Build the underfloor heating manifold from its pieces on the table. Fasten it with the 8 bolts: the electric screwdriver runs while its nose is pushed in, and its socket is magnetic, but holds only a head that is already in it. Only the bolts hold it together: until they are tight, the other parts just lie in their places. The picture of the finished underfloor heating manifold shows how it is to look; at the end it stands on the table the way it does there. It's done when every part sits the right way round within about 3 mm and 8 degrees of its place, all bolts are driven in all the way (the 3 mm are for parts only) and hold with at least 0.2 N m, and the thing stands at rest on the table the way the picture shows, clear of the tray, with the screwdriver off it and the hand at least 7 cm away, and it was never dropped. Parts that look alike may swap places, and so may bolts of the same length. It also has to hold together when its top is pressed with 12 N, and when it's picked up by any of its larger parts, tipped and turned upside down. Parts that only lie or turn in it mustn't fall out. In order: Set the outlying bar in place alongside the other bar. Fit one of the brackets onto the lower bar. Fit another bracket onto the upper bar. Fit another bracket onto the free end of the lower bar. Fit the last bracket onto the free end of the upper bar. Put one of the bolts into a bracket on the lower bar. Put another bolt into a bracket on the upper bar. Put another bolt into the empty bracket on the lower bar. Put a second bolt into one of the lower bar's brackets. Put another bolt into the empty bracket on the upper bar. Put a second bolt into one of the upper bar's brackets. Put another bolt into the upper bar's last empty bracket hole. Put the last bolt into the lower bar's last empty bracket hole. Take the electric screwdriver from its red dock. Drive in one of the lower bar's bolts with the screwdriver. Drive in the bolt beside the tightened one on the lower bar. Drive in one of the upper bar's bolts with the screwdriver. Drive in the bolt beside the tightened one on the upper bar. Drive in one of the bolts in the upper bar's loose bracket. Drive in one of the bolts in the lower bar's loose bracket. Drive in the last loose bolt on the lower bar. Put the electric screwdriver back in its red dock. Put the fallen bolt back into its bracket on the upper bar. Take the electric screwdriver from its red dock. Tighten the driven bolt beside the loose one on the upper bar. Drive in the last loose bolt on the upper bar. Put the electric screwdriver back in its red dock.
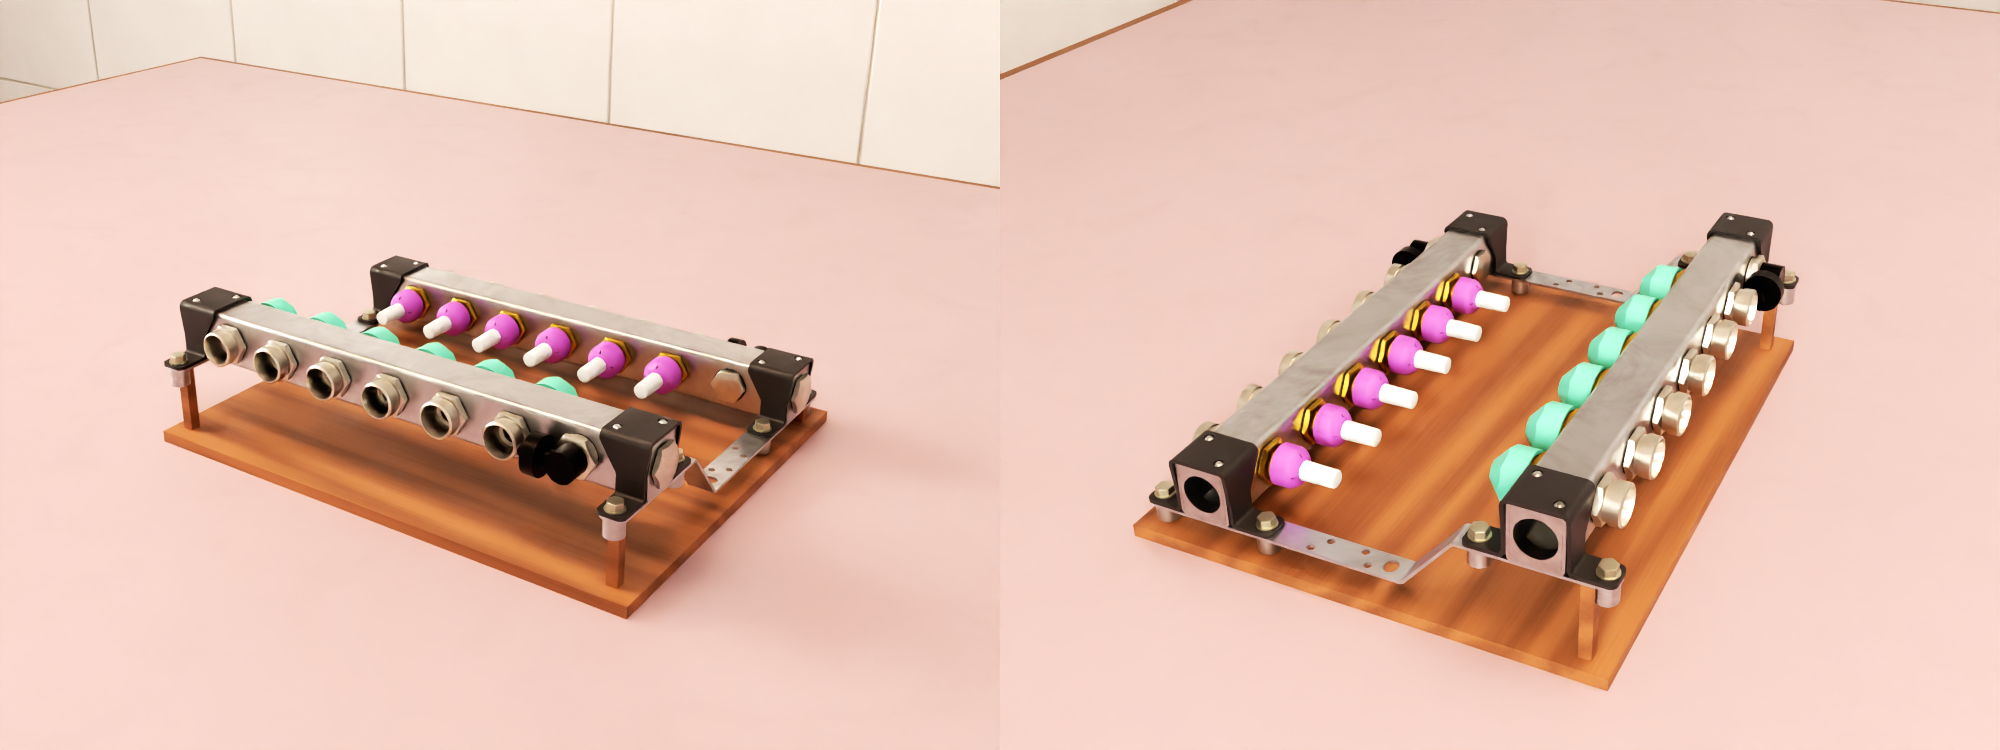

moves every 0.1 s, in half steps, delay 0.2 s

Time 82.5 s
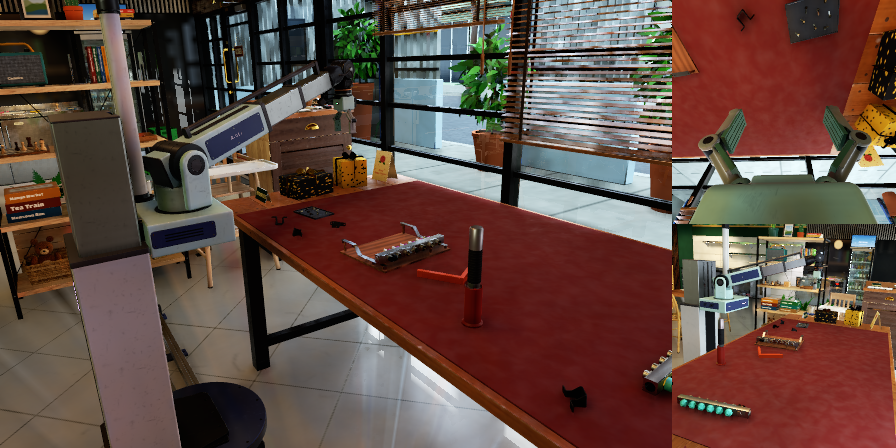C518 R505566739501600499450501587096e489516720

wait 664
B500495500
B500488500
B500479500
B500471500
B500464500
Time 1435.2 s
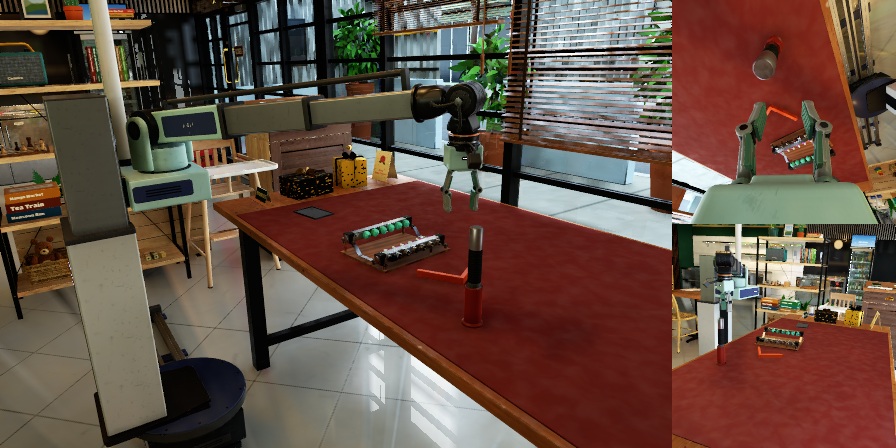C518 R566578522500600503400500495047e544523534

R518532473
R509526487
hold
hold
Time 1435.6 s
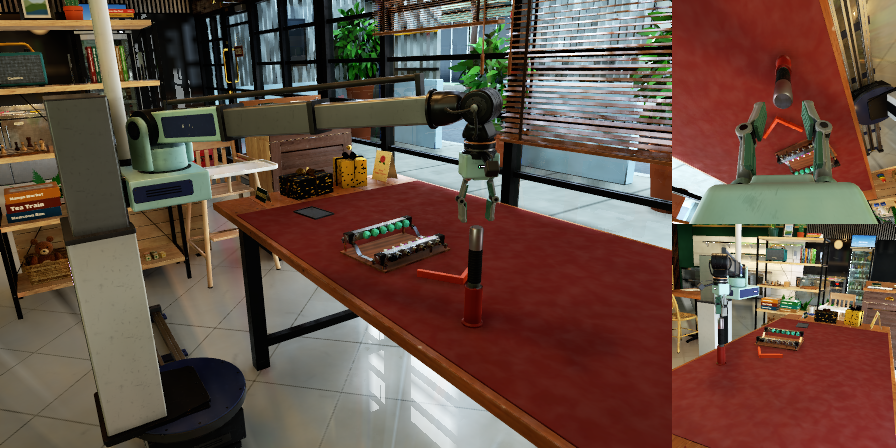C518 R571582514500600500400500496047e551527527

R500502500
hold
hold
hold
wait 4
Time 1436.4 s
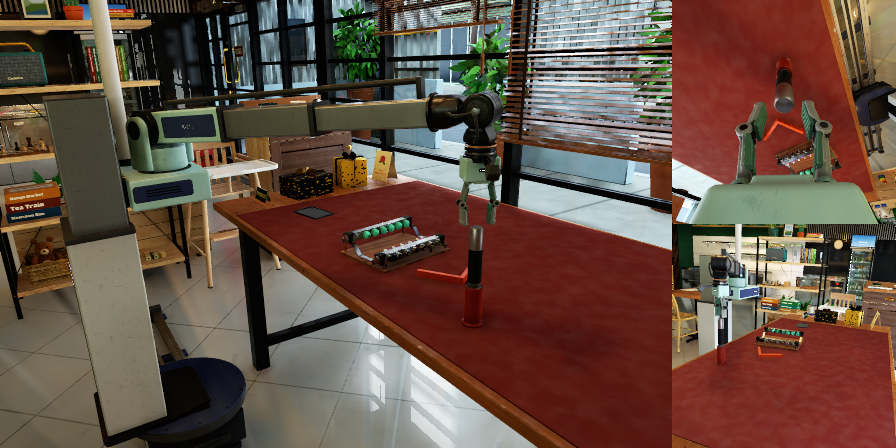C518 R572583513501600500400501496047e551528526

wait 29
R500506500
R500514500
R500530500
R500546500
R500562500
R500570500
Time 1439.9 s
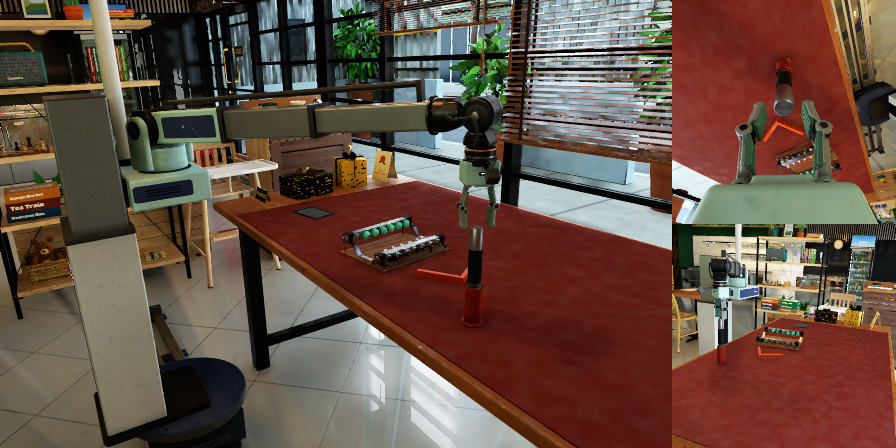C518 R572587513501600500400501496047e551531526

R500570500
R500566500
R500554500
R500540500
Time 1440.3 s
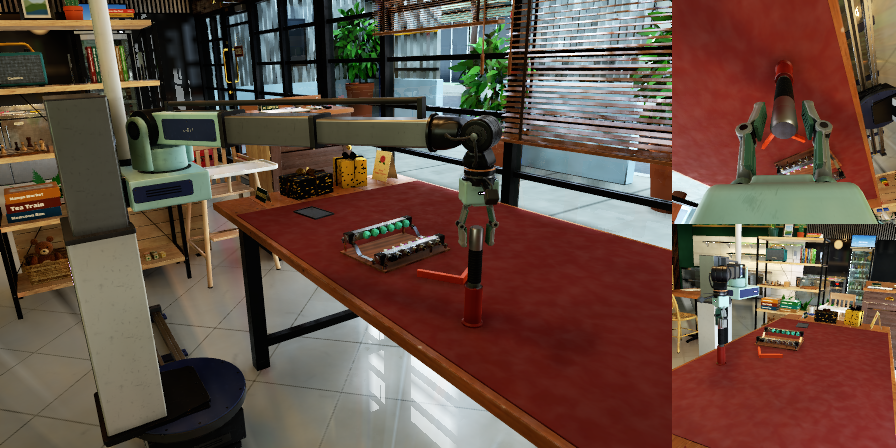C518 R572598513501600500400501496047e551541526

R500528500
hold
R502508500
R500504500
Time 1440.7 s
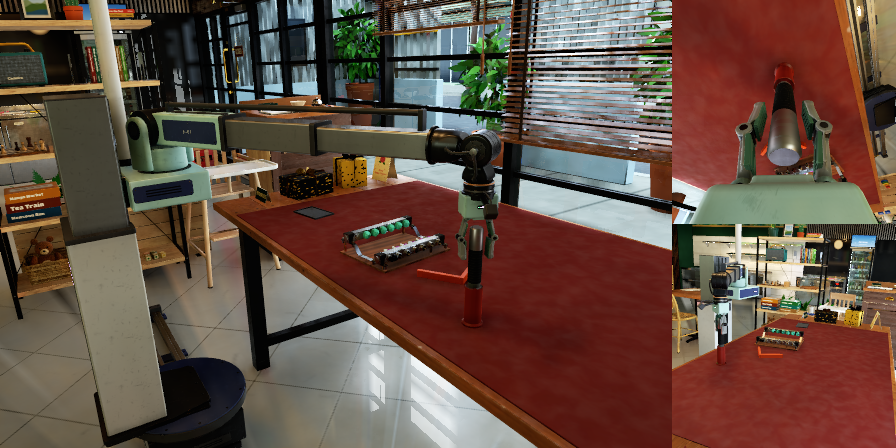C518 R572603513501600500400501496047e551545526

R500502500500500500460
R500502500500500500460
R500500500500500500460
R500500500500500500460
